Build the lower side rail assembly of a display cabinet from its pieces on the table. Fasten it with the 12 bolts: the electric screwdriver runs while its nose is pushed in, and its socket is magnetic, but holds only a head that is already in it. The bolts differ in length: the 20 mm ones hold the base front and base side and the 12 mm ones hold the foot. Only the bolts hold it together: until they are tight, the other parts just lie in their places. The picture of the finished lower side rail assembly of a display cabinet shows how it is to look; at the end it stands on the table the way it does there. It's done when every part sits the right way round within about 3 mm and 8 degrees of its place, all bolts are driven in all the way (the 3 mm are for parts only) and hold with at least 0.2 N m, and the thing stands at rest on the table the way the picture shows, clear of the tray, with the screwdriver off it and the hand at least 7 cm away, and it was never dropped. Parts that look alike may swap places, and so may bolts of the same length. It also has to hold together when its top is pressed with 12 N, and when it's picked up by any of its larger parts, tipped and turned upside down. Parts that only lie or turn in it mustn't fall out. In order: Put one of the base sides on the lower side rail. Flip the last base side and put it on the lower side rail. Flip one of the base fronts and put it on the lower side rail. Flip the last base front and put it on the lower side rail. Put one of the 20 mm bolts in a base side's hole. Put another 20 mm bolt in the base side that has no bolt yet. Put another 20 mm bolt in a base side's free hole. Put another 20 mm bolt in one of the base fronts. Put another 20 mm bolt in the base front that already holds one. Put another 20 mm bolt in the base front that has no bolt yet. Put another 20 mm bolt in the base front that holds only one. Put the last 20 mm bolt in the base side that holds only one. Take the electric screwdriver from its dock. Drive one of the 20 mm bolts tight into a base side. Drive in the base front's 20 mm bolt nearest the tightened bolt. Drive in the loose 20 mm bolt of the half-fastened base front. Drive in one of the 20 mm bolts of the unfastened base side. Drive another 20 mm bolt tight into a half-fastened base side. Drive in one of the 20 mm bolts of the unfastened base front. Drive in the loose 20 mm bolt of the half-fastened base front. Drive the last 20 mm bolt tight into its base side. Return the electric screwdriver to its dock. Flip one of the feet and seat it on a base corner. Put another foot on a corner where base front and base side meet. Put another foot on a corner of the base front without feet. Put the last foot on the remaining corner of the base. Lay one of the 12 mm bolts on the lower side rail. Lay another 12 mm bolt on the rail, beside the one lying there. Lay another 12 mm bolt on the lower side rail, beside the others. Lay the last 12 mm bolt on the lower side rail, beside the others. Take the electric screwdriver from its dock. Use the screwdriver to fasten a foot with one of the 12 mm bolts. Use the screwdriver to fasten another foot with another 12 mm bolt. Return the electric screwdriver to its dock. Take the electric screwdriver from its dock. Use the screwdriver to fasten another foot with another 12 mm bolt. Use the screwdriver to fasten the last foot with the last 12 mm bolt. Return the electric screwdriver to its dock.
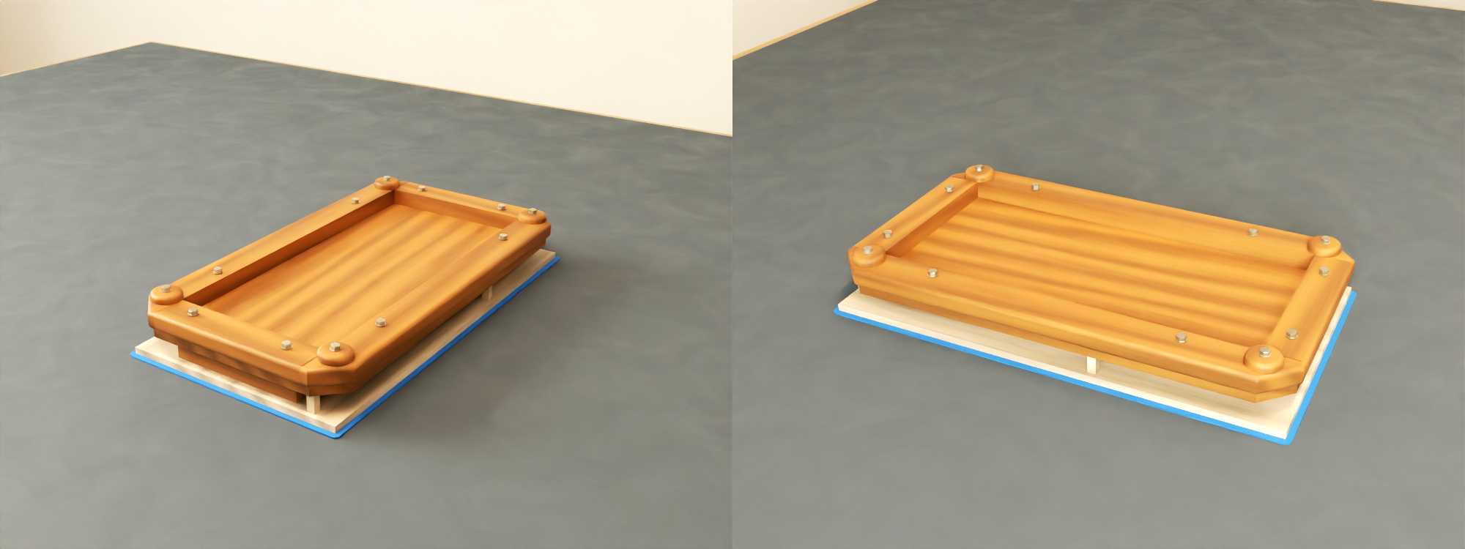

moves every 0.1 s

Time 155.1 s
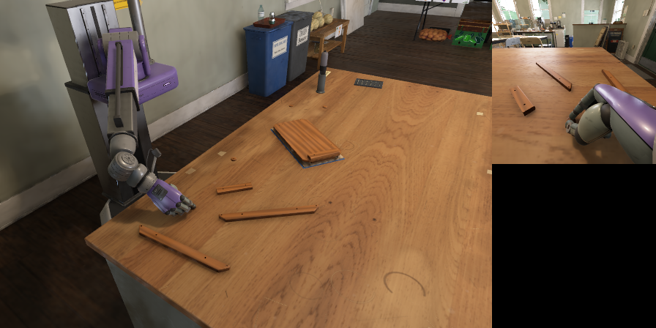C535 R455665442547579539564500423000t516540621i516559622m506534582r492530573l483531564e405621465

R502486502491499511500i500498500m500499496r500499496l500500497
R503478504486500517500m500499496r500499496
R503474505483500521500t499504500i500498500m501499496r500500497l500501500
R505473505481500522500l500500502
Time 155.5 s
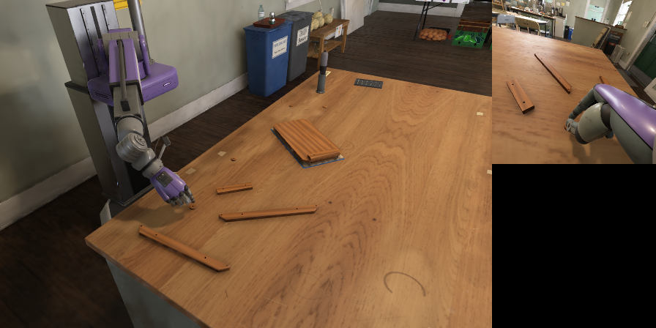C535 R455659442529592525564501423000t516543620i516557621m506534578r492529568l483531560e413609472

R499507499505500494500t499504500i500497500
Rt500505499i501497499
Rm500499499
Ri500497499l501500502
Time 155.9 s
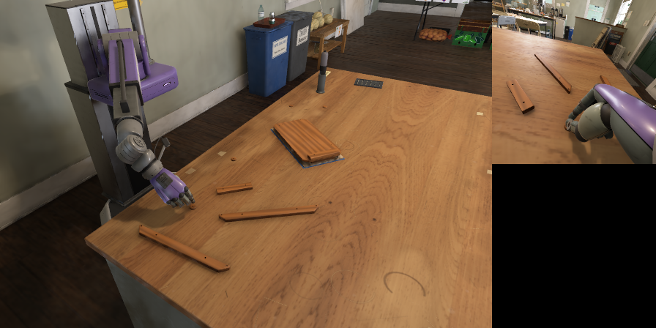C535 R455661442533590529564501423000t516543621i517556621m507534578r492529569l483531561e411612470

Ri500497499r500500499
hold
R499499500t499502499i500499500m500499500r500501501l500500502
Rt499499500i500500501m500501504r500501503l500500504
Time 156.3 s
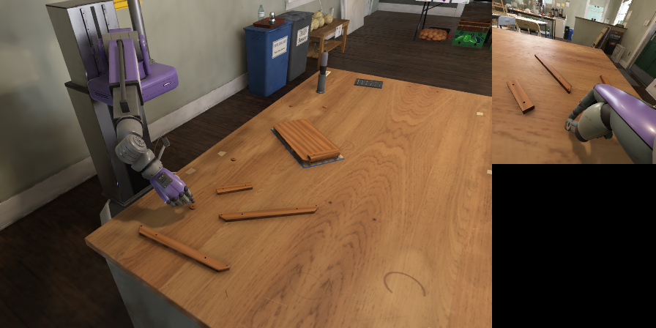C535 R455660442534590529564501423000t516543621i517556621m506534578r492530570l483531562e411612470

R500497500t498491500i499505501m500502507r499501507l499502508
R500496501t499493501i500502501m500502507r499501507
R500493501i500503501l500501505
R499490500t500494501i500505501m500501503r500501502l500501502
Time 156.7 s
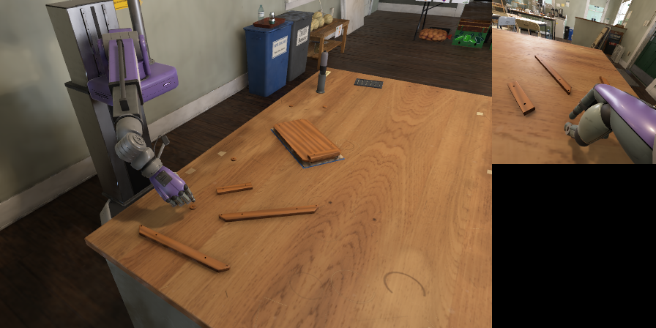C535 R455658442534590529564501423000t515536622i517560622m506536586r491531578l482532569e411611470

R499491500t500492500i499508501l500500502
Rt500489500i499510501
Rt500489499i499511500
Rt500491500i499508500
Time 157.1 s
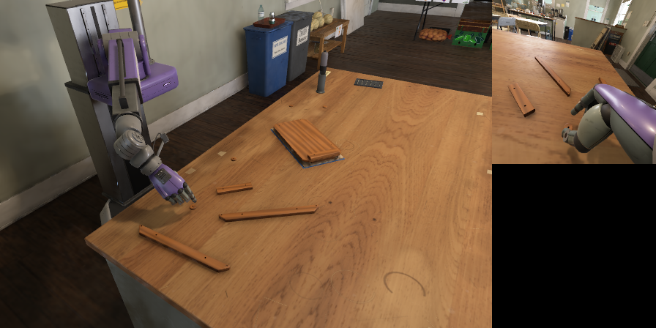C535 R455657442534590529564501423015t515524622i515572623m506536587r491531578l482532570e411609470

hold
hold
R500501500503500496500t500499500
R499503499507500491500
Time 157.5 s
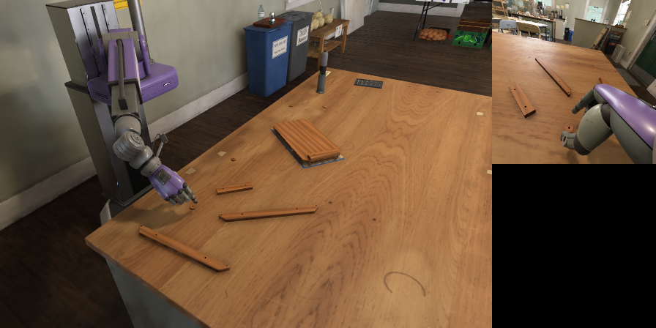C535 R455657442537588531564500423020t515520622i515574623m507537587r491531578l482532570e410610470

R497509499508500489500
R498515499508501489500
R498513499506501492500
hold
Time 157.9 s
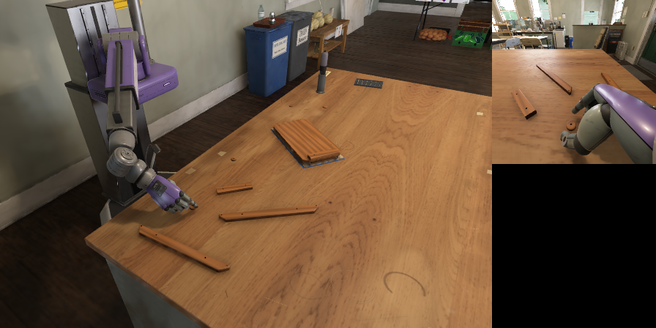C535 R455662441548578539564500423020t515520622i515574623m507537587r491531578l482532570e405618466

hold
hold
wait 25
R500500501
R501503500500499500500
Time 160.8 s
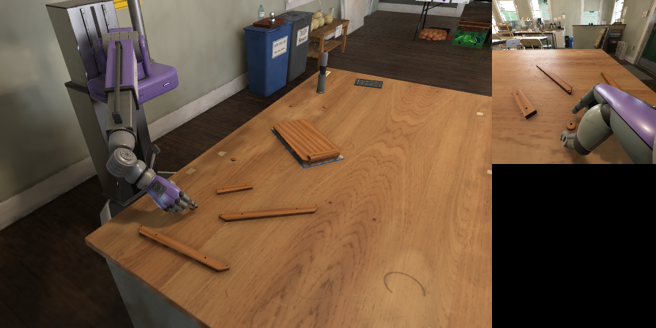C535 R455662442548579539564500423020t515520622i515574623m507537587r491531578l482532570e405619465

R501506499
R501508499
R500507500
R500504501
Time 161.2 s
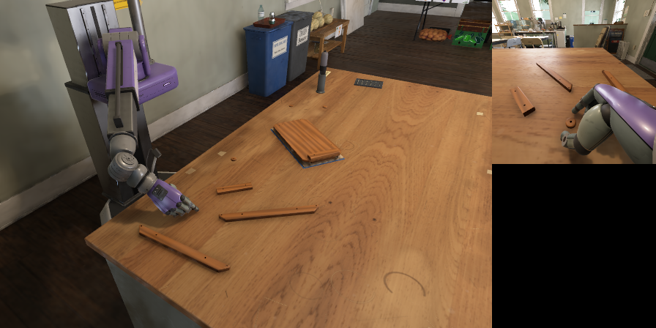C535 R455665441548578540564500423020t515520622i515574623m507537587r491531578l481532570e406621465

hold
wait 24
Rt500504500i501491500
Rt500505500i501489499
Rt500505500
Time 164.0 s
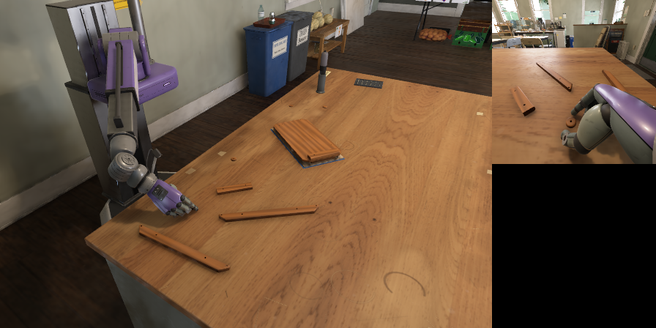C535 R455665441548579540564500423014t515523622i516567623m507537587r491531578l482532570e406622465

Rt500505500
Rt500504500
Rt500505500
Rt500505500i500501500
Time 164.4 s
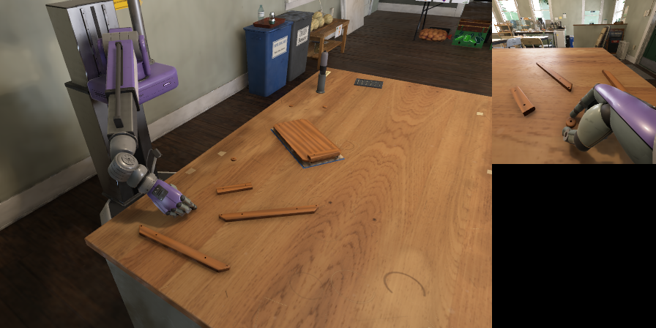C535 R455665441548579540564500423007t515528622i516564622m507537587r491531578l481532570e406622465

Rt500505500
Rt500505500
Rt499505500i499506501
Rt499505500
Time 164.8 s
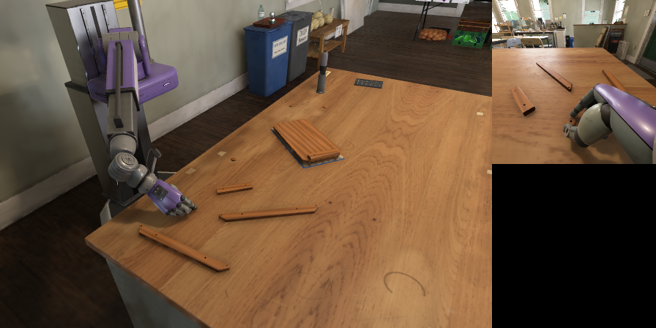C535 R455665441548579540564500423002t515534622i516566623m507537587r491531578l481532570e406622465

Rt500504500
Rt500505500
Rt500505500
Rt500505500
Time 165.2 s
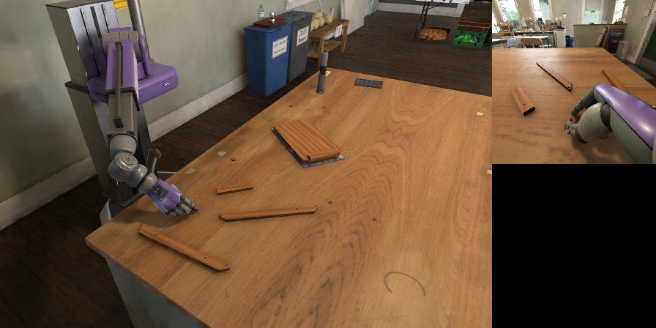C535 R455665441548579540564500423000t515539623i515570623m506537587r491531578l481532570e406622465

Rt500505499
R500500500t500504498i501492499m500499499r500500499l501500500
Rt501508496i502487498m500498496r500499496l501500497
Ri501489498l502499496
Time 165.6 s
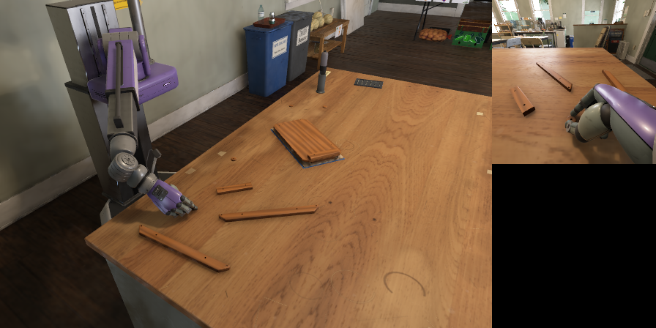C535 R455665441548579540564500423000t516542622i516565622m506537587r491531578l482532570e406622465

Rt500506497m500498496r500499496
Rt499506498m500498496r500499496l502499496
Rt500506498m500498496r500499496l501499496
Rm500498496r500499496l501499496
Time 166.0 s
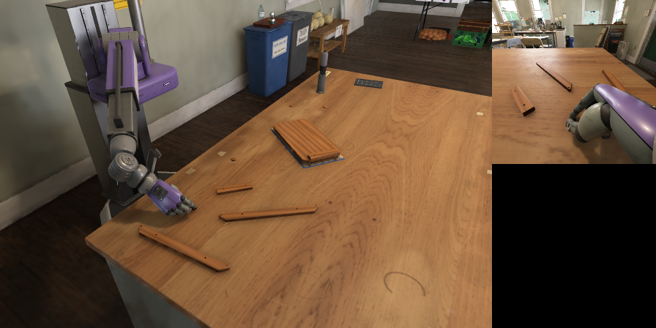C535 R455665441548579540564500423000t516543621i516562622m506536584r492530573l483530564e406622465

Rm500498496r500499496l501500497
Rm500498496r500499496l501500497
Rm501498496r500499496
Rm501499496r500499496l500501498
R500496501497500503500t499504498m501499496r500500496
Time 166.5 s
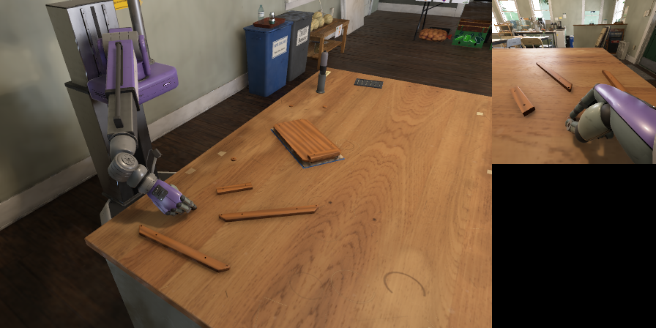C535 R455665441547579539564500423000t517543621i516562622m507535581r492528567l483530559e406622465

R501488502492500510500i500497500m500499496
R503480503487500516500t499503499i500498500m500499496r500501498l500500501
R504475504484500520500m500499496r500501499l501500502
R500499501500500500500t499503500i500499500r500501500l501500503
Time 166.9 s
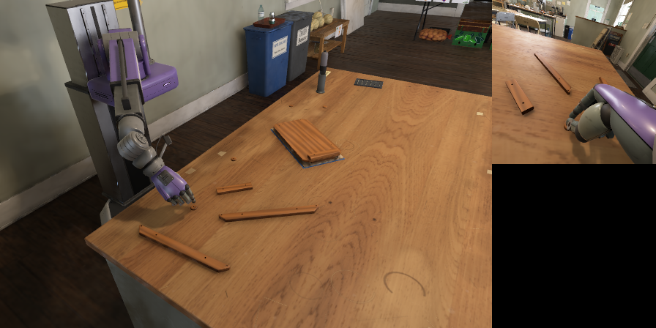C535 R456658442529592525564500423000t516545620i516560622m506535578r492529566l483531559e412610471

Rt499504500i500498500m500498498r500500501
Rt499504499i500497499l500500503
Rt499505499
hold
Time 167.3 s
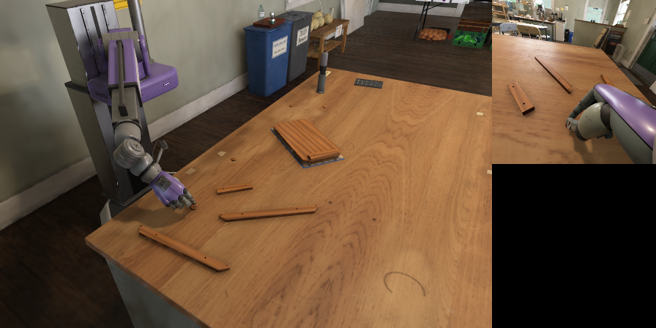C535 R455662442538587531564500423000t516545621i516558621m506535578r492529568l483531561e410614469

hold
Rt499504499i500498500
Rr499500500
Rm501499499
Rl501500502
Ri500497499
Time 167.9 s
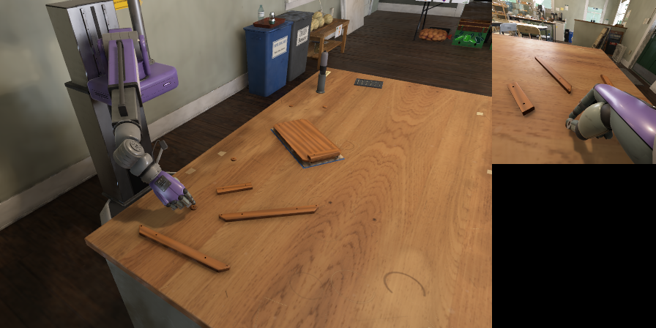C535 R455662442538587532564500423000t516545622i516558621m507535578r492529569l483530562e409614469

hold
Rl501501501
Rm500498499
hold
Rr500500499
Ri500498500m500499499
hold
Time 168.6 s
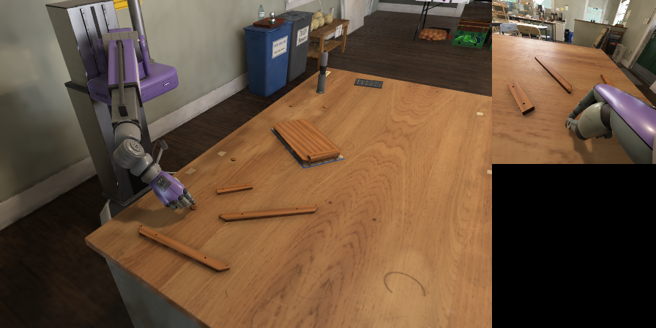C535 R455662442538587532564500423000t516545622i516558621m506535578r492529570l483531562e409614469

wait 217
Rt499504498
Rt499497500i500506501m500500503
Rt498479504i501519502m499508522r500501501l501500502
Rt499466504i503532501m499534541r500501503l500500502
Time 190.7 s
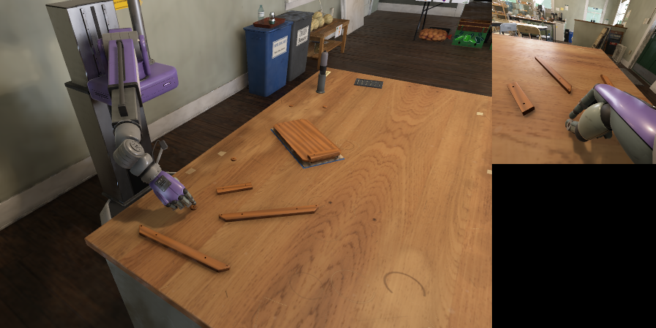C535 R455662442538587532564500423000t516539623i516564623m506535584r492530570l483531562e409614469

Rt498458501i505538497m499564540l500500502
Rt501467498i505527496m501559522r500501503l500500502
Rt500478497i505515497r500501503l500500502
Rt500488497m501515499r499501503l500500502
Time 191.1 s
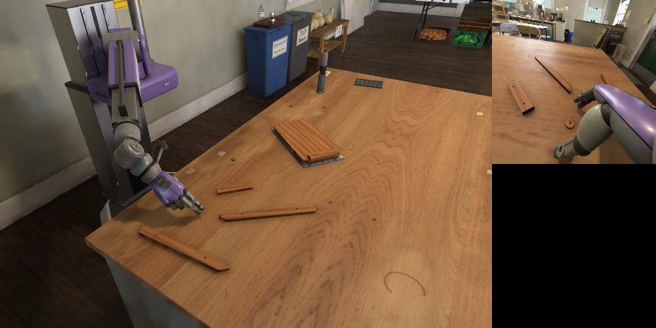C535 R455662442538587532564500423089t515496624i522602620m506599624r492531574l483531565e409614469

Rr499500504l500502506
hold
R501496501t500501500i500498501m500498500r500500502
R505487504498502502500i500499500m500499500
